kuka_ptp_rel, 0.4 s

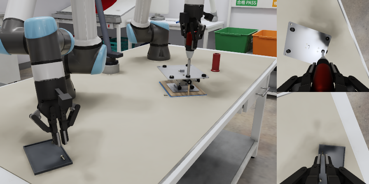R joints -61 8 132 150 81 -40, 429 -730 71, 22 -9 -97, -34 -94 1, 10. L joints 37 24 80 103 89 99, 494 -85 221, -2 0 -100, 88 -47 -2, 38. Camera 962 -1166 433, -52 78 -34, 83 56 0

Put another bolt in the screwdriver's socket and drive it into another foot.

L: PTP_REL {A1 0.00, A2 0.03, A3 0.08, A4 0.11, A5 0.00, A6 0.00}
L: GRIP(28.0)
